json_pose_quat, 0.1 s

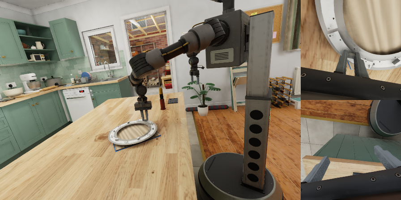R 421 -309 144, 0 0 -100, -76 65 0, 110. L 481 407 44, 1 1 -100, 86 52 1, 17. Base. Camera -186 1061 440, 65 -71 -28, -76 -63 -15
{"right": {"position": [0.421, -0.309, 0.144], "rotation": [0.000, 0.417, -0.909, 0.000], "gripper": 0.110}, "left": {"position": [0.481, 0.407, 0.044], "rotation": [0.000, 0.491, 0.871, 0.008], "gripper": 0.017}, "base": [0.000, 0.000, 0.000]}

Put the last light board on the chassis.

{"left": {"position": [0.481, 0.407, 0.042], "rotation": [0.001, 0.491, 0.871, 0.009], "gripper": 0.000}}
